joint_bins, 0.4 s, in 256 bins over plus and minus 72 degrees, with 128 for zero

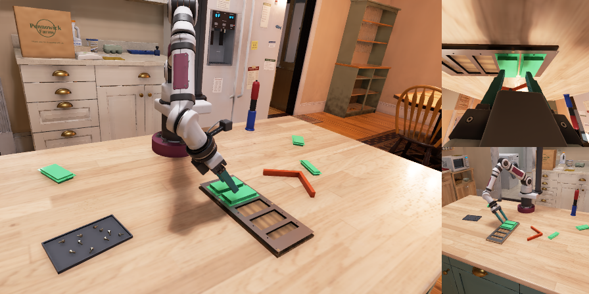R joints 25 48 100 21 69 20, 376 -31 57, -2 61 -79, -100 4 5, 46. Camera 863 -447 431, -73 56 -39, 58 81 9

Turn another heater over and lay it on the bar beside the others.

135 115 142 102 112 170 205
